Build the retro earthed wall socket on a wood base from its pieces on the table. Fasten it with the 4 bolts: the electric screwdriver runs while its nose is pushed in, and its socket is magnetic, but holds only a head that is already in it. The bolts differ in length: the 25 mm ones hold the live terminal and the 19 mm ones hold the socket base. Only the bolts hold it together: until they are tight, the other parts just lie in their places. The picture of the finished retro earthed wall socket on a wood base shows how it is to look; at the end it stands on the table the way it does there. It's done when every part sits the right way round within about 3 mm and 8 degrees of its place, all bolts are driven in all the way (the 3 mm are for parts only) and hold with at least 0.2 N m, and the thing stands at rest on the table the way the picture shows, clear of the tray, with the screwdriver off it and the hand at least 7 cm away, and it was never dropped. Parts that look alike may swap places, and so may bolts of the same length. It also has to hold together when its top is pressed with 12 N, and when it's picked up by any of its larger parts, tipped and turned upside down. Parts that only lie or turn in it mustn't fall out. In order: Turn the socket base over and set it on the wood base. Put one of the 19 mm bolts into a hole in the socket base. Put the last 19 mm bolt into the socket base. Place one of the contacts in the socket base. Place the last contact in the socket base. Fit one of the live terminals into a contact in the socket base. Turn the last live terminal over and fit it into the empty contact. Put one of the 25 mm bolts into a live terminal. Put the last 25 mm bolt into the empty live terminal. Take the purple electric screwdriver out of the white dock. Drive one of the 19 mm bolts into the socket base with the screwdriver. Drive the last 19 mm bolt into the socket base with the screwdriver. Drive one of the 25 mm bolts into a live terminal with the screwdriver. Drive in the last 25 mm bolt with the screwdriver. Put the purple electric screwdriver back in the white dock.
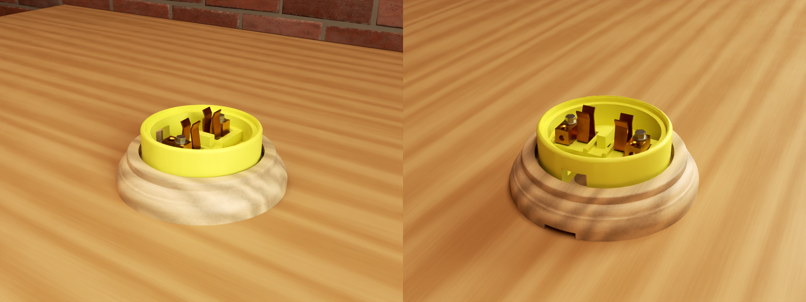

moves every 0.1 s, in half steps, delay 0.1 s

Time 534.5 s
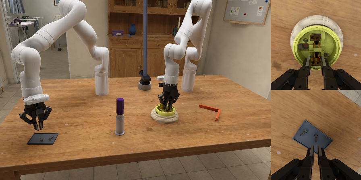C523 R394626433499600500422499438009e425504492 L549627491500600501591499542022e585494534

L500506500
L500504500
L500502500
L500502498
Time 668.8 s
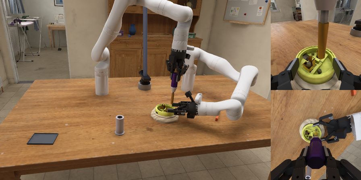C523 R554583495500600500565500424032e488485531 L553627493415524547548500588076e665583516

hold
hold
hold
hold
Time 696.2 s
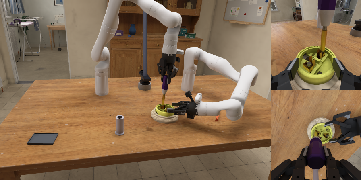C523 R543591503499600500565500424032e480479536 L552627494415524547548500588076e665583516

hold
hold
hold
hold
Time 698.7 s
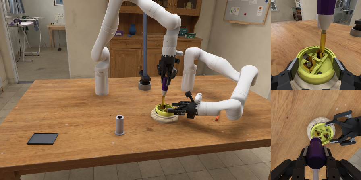C523 R543593504500600500565500424032e481480535 L552627494415524547548500588076e665583516

R500512500
hold
hold
hold
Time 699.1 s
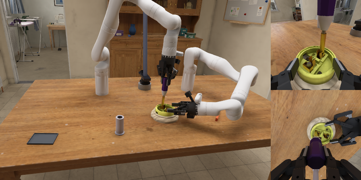C523 R543593503499600500565500424032e481480535 L552627494415524547548500588076e665583516

R500512502
hold
hold
hold
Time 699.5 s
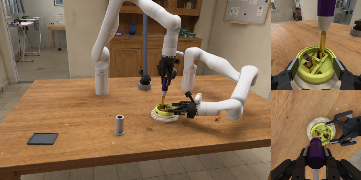C523 R543593504499600500565500424032e481480535 L552627494415524547548500588076e665583516

hold
hold
hold
R500510500
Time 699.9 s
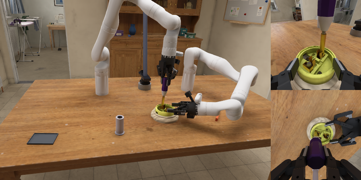C523 R543593504499600499566500425032e481480535 L552627494415524547548500588076e665583516

hold
hold
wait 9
R498502500
R498494500
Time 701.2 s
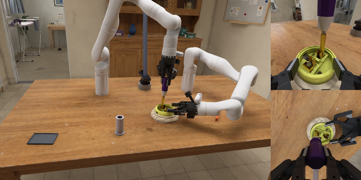C523 R543593503499600499565500424032e481480535 L552627494415524547548500588076e665583516

R500488500
R500484500
R502472500
R502460500
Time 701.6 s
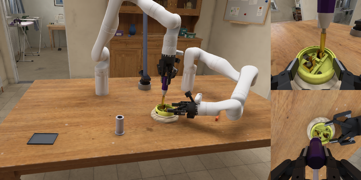C523 R543590503499600500565500424032e480479536 L552627494415524547548500588076e665583516

R502448498
R504442493
R513456476
R520480461
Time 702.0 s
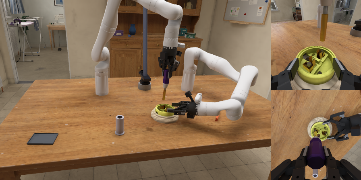C523 R545580502500600499565500424032e478478537 L552627494415524547548500588076e665583516

R524494452
R524498454
R520498461e524518480
R514500470
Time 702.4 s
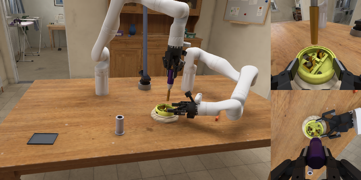C523 R550579491499600500565501424032e484483531 L552627494415524547548500588076e665583516

R507498483
R503500495
hold
hold
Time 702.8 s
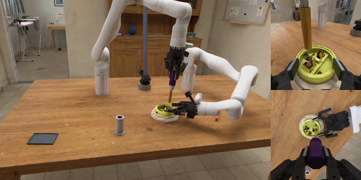C523 R550579490499600500565500424032e485484530 L552627494415524547548500588076e665583516

hold
hold
hold
hold
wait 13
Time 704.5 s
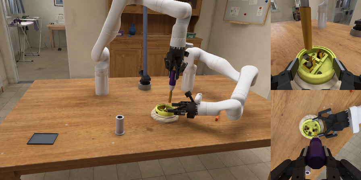C523 R550579490499600500565500424032e485484530 L552627494415524547548500588076e665583516

hold
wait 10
R500504500
R500518500
R500530498
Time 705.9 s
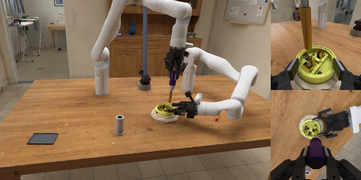C523 R550581490499600500565500424032e486484530 L552627494415524547548500588076e665583516

R500536498
R501530496
R500522498
R498516500
